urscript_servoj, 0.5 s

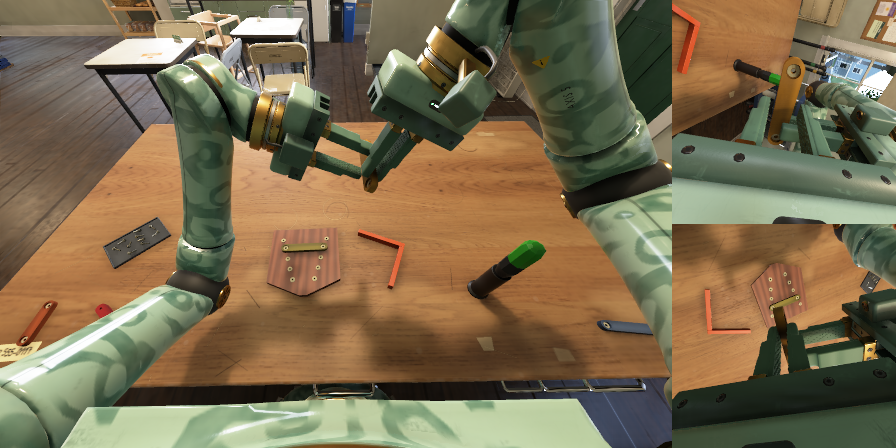R joints 85 26 -44 116 146 -134 -44, 414 -59 340, 0 42 -91, 0 91 42, 9. L joints 51 -1 -17 115 113 -121 -71, 441 -41 333, 0 -91 -42, -1 -42 91, 33. Torso joints 277. Base. Camera 165 -1 543, 60 -1 -80, -1 -100 0
servoj([1.4759, 0.4542, -0.7675, 2.0200, 2.5423, -2.3462, -0.7643]) # right
rq_move(234) # right
servoj([0.8847, -0.0179, -0.3021, 2.0098, 1.9804, -2.1089, -1.2443]) # left
rq_move(178) # left
set_torso([0.277])
set_base([0.000, 0.000, 0.0000])

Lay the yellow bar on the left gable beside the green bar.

rq_move(240) # right
servoj([0.8826, -0.0209, -0.3041, 2.0082, 1.9746, -2.1071, -1.2468]) # left
rq_move(187) # left
